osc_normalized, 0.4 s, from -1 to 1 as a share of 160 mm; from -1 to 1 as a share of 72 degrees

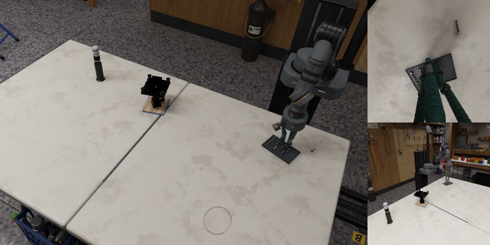R 433 42 19, -10 5 -99, -7 100 5, 19. Base. Camera 1524 28 1098, -64 -30 -71, -46 89 4

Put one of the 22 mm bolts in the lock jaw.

[0.000, 0.000, 0.000, 0.000, 0.000, 0.000, 1.00, 0.000, 0.000, 0.000]
